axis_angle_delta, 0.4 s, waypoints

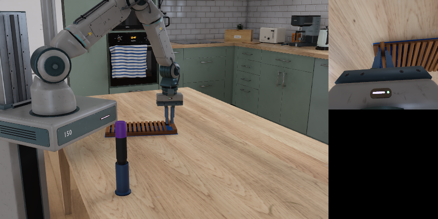R 280 450 58, 0 0 -100, -83 -55 0, 11. Base. Camera 910 -866 513, -43 86 -27, 90 45 0

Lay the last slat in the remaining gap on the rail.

position: -0.9 1.4 -1.3; rotation: 0.98 -0.12 -0.16 0.2; gripper: 0.9
base: 0.0 0.0 0.0
